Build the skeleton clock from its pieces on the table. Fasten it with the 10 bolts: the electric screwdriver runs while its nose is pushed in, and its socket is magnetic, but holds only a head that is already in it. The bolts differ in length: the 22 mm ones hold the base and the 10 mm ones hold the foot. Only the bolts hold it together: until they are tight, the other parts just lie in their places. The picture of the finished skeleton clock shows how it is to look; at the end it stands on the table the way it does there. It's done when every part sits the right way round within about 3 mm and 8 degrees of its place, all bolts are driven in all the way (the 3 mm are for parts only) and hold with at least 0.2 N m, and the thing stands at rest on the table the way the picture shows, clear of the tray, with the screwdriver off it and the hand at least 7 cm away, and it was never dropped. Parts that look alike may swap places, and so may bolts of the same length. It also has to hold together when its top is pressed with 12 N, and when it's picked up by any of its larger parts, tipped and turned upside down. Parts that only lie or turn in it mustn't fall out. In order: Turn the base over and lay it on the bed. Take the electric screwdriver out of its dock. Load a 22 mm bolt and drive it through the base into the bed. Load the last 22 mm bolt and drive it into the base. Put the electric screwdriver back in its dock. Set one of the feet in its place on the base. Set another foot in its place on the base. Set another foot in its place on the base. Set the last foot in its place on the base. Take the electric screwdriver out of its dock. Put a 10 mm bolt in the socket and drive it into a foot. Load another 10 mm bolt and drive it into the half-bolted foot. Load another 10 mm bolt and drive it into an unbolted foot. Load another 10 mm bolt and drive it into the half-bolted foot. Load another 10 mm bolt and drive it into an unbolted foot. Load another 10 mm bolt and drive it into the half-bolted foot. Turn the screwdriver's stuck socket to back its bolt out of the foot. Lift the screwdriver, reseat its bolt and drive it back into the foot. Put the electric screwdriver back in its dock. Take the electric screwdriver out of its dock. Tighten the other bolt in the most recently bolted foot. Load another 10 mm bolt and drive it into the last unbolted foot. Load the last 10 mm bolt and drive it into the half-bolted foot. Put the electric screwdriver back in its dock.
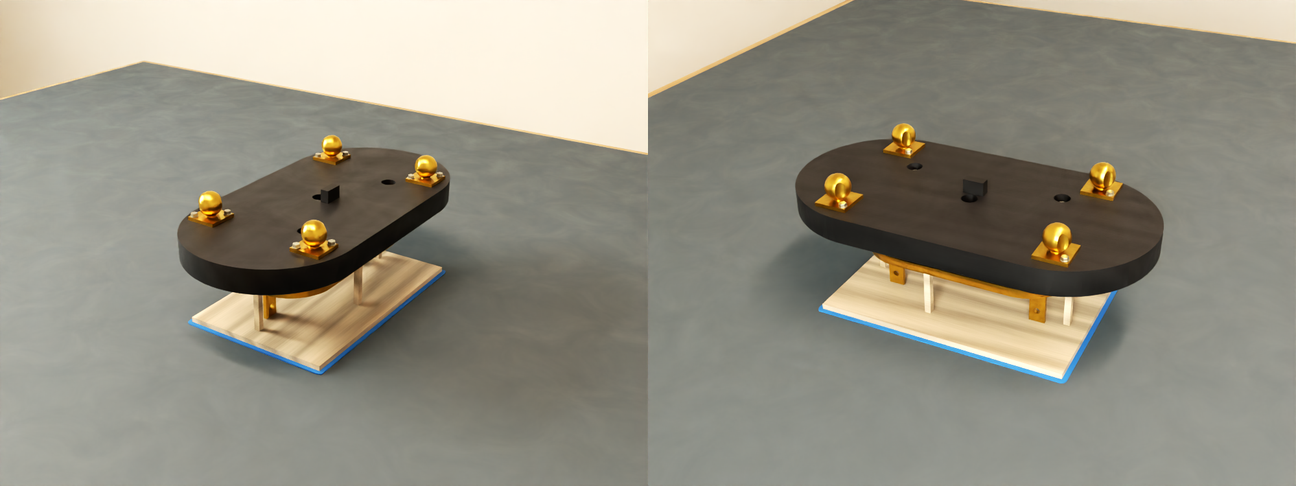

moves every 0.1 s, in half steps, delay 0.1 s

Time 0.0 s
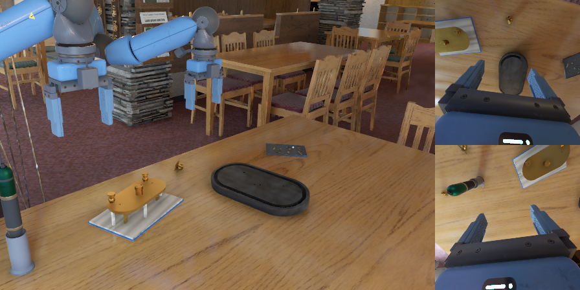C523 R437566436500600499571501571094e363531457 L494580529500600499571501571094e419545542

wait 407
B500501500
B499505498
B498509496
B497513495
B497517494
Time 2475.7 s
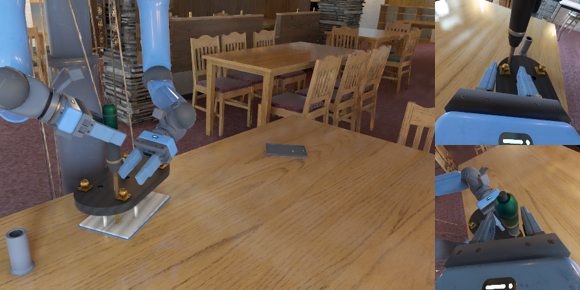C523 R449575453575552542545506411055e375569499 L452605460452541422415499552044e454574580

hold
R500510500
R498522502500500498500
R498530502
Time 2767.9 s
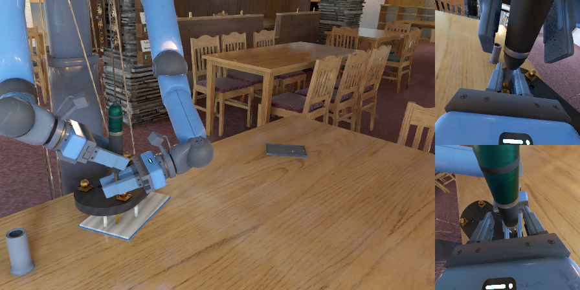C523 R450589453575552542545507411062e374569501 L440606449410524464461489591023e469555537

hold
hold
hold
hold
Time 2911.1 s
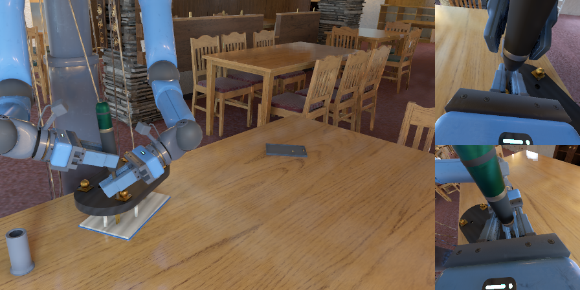C523 R446589452583537543545502411037e371570503 L440607448424540449446504584014e462565551

R503498495505500503500 L497500494498488500500
R503498495503500504500 L497500494498486500500
L497500496498486500500
R500496498498500498500 L495500497498488500500
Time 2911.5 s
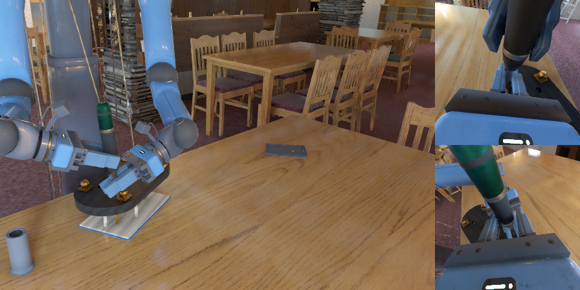C523 R447589452581538544546505411038e372570501 L441607448429540442438504578014e461567556

R498496500497502496500 L495500497498488500500
R498498500497502496500 L495500497498486500500
R498498498 L497500496498484498500
R499498496502500502500 L497500496500486500500
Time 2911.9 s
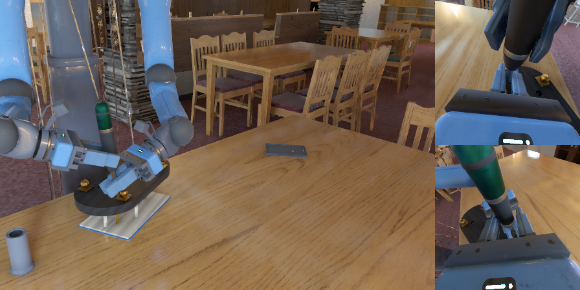C523 R447588452582537543546503411037e372570502 L441607447435539435430504572014e459569560

R503498495505500505500 L497502494500488502500
R505500495 L495502495498488500500
R502498498 L495502495498486500500
R498498498500502498500 L495502495500486500500
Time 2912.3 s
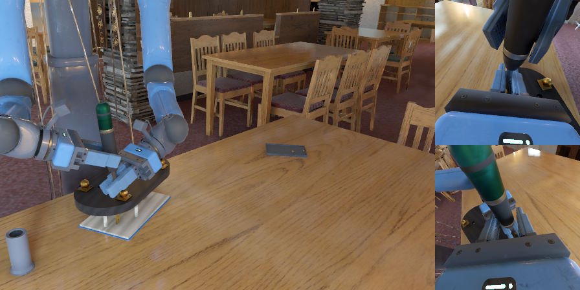C523 R447588452581538545546505411038e372569500 L442607447442539428423504564014e457570564

R496498499497502496500 L497502496500486500500
R496500499497500496500 L497502496500486500500
R498500498500500500500 L497502496500486500500
R501500496503500504500 L497502494500486500500
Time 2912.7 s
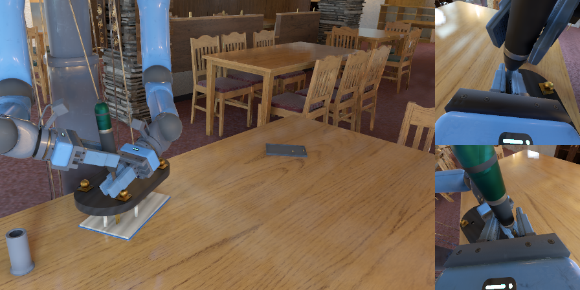C523 R447588452582537544546503411037e372570501 L442607446450539423417505556014e455571568

R503500493505500505500 L499502494500486502500
R503502493 L499504494500488502500
R501502496 L499504494500486500500
R500500498500500498500 L499504496500486500500
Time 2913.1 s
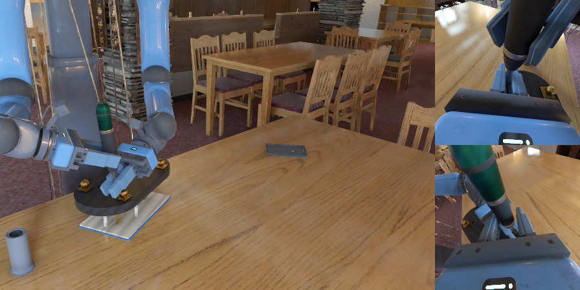C523 R447588451581538545546506411038e372569500 L443607446458539418412505547014e454572570

R500500498
R500500498
hold
hold
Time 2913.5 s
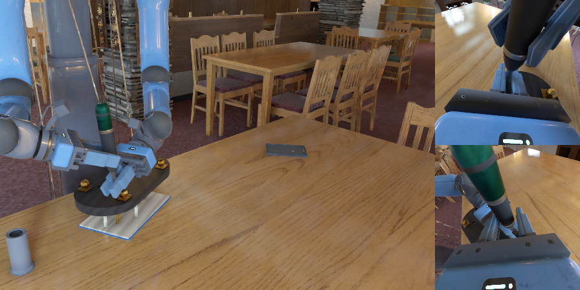C523 R447588451581537545546506411037e372569500 L443607445462539416410505543014e453573572

hold
hold
hold
L495502497500500500514
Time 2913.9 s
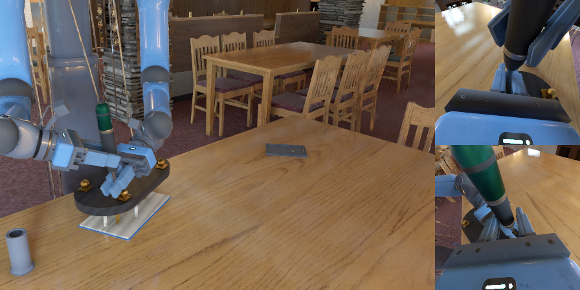C523 R447588451581537545546506411037e372569500 L443607445462539416410505543014e453573572

L495502497500500500510
hold
hold
hold
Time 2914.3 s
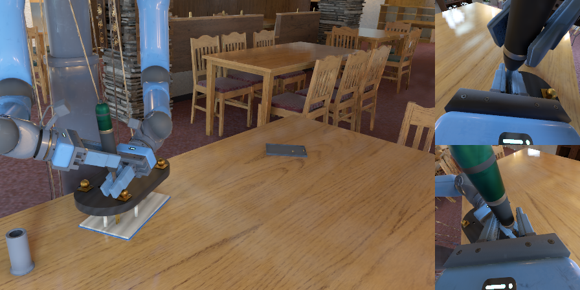C523 R447588452581537545546506411037e372569500 L443607445462539416410505543018e453573572

hold
hold
hold
R500500498498502500525 L500502500502506502500
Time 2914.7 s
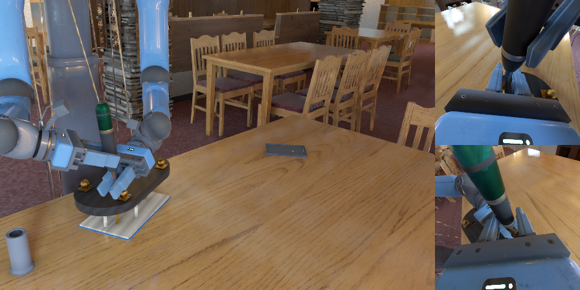C523 R447588451581537545546506411037e372569500 L442607445462539416410505543024e453573572

L496502503502520502500
L494500503500530500500
R498502502498500498500 L494498503500532500500
R499502506496500499500 L493500505500532500500
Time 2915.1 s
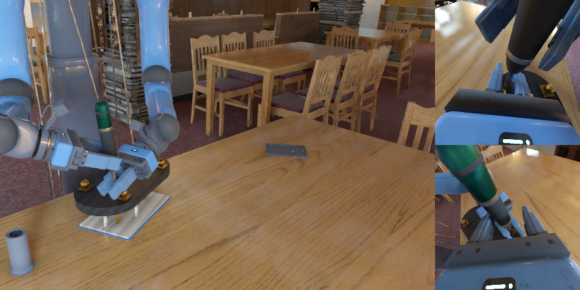C523 R447588451582538544545505411062e372570501 L442607445449539423418504557024e455572568

R499500508494500499500 L493498507500532500500
R499500508494500499500 L495498509502532500500
R499500506494500499500 L493498509502532500500
R499500504496500499500 L493500507502532502500
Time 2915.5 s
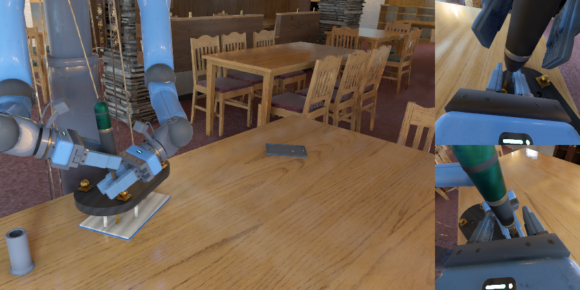C523 R447588453582539542545500411062e371570503 L440607447432539438434504575024e459569560

L495502507502532500500
L495500509502532500500
L496500511502532500500
L497500509500524500500
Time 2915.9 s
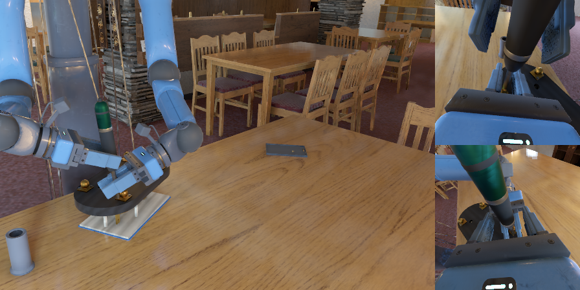C523 R446589453582539541545499411062e371571504 L439607449419539456453503588024e463564549

L499500504500512500500
hold
hold
hold
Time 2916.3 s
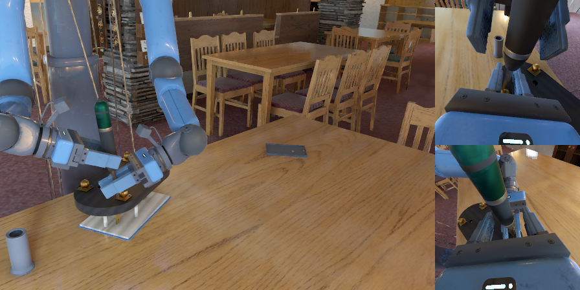C523 R446589453582539541545499411062e371571504 L439608450416539463461503592024e465561544

hold
hold
hold
L500498500
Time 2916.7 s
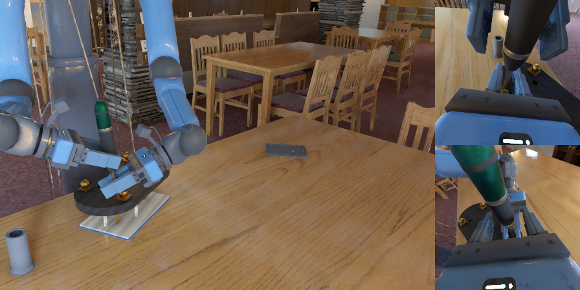C523 R446589453582539541545499411062e371571504 L439608449416539463461503592024e465561544

hold
hold
hold
hold
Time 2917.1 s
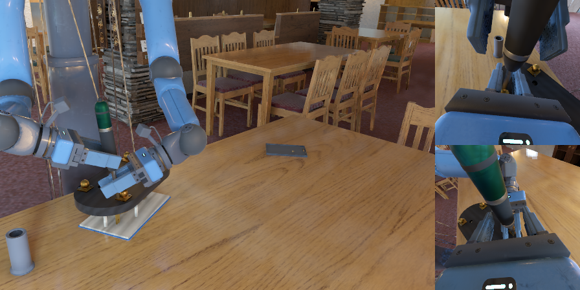C523 R446588453582539541545499411062e371571504 L439607449416539463461503592024e465561544

hold
hold
hold
hold
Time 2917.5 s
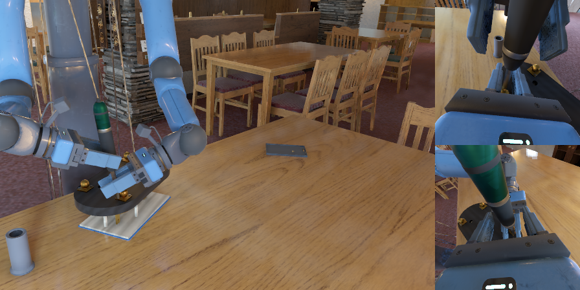C523 R446588453582539541545499411062e371571504 L439607449416539463461503592024e465561544

hold
hold
hold
hold
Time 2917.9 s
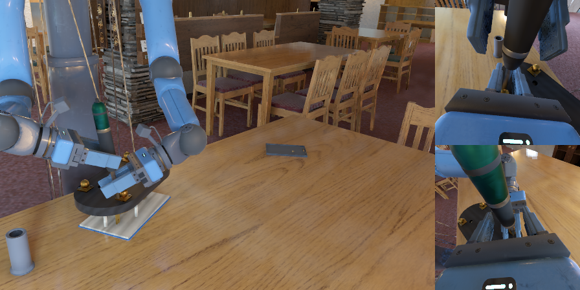C523 R446588453582539541545499411062e371571504 L439607449416539463461503592024e465561544

hold
hold
hold
hold
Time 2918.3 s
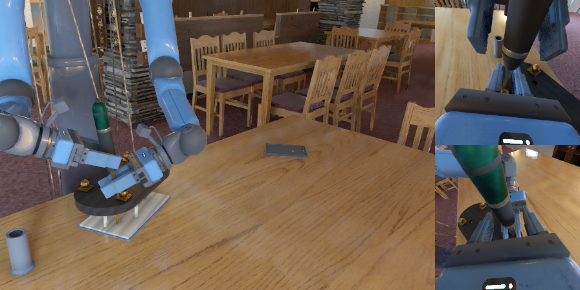C523 R446588453582539541545499411062e371571504 L439607449416539463461503592024e465561544

hold
hold
hold
hold
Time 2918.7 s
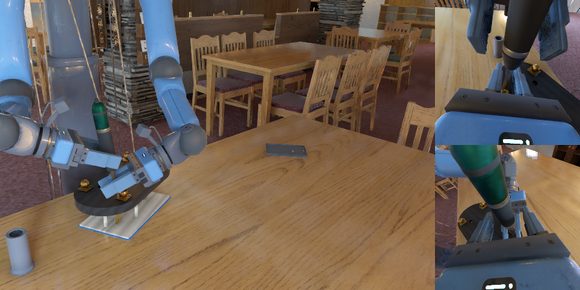C523 R446588453582539541545499411062e371571504 L439607449416539463461503592024e465561544

hold
hold
hold
hold
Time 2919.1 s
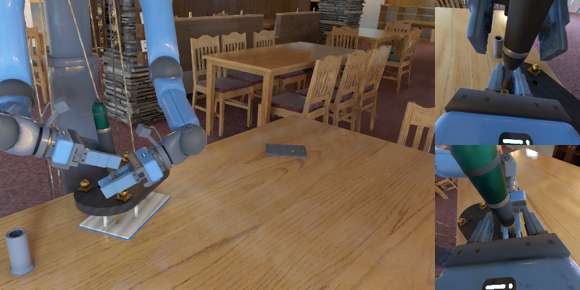C523 R446588453582539541545499411062e371571504 L439607449416539463461503592024e465561544

hold
hold
R498500500500500498488 L500500500500500500503
R496500503
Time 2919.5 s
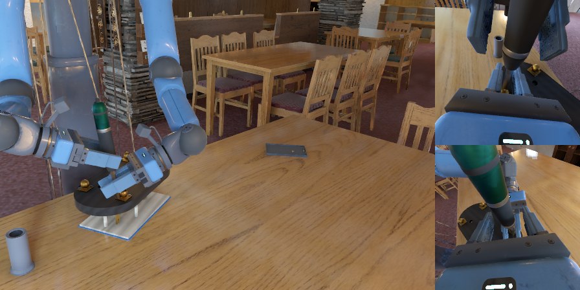C523 R446588453582539541545499411062e371571504 L439607449416539463461503592024e465561544

R496500503498500498475 L500500498
R496500503497500496500 L500498498500500500496
R498500502497500496500
hold
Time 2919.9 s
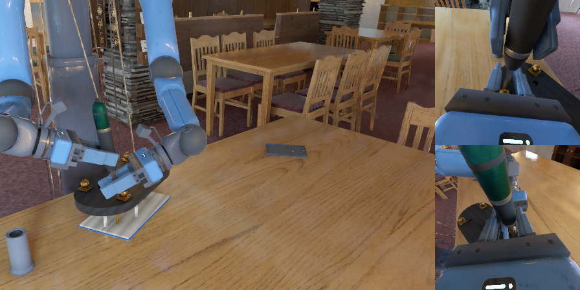C523 R446589453583538541545497411037e371571505 L439607449416539463461503592027e465560543

R500498500 L500500500500500500505
L500500500500500500490
L500500500500500500478
hold
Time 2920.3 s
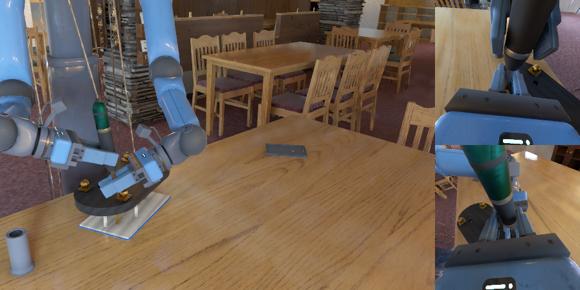C523 R446589453583538541545496411037e370571505 L439607449416539463461503592014e465560543

hold
hold
hold
hold
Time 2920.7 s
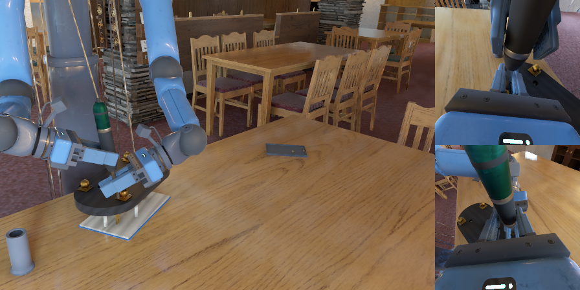C523 R446589453583538541545496411037e370571505 L439607449416540463461503592014e465560543

R501498496504500501500 L500498500500494502500
R503498491509500503500 L500498498500488502500
R503498491509500503500 L502500498500488502500
R501500496 L502500498500488502500
